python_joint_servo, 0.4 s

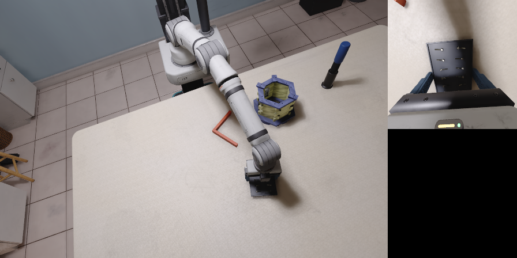R joints -10 66 47 0 67 -157, 786 133 24, 1 0 -100, 22 98 0, 96. Torso joints 419. Base. Camera 1062 -42 937, -53 -2 -85, 23 96 -17
arm.servo_j([-0.181, 1.153, 0.819, -0.002, 1.168, -2.739])
arm.gripper.move(0.096)
torso.move(0.419)
base.move(0.000, 0.000, 0.000)

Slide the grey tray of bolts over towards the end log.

arm.servo_j([-0.260, 1.097, 0.926, 0.002, 1.117, -2.766])
arm.gripper.move(0.082)
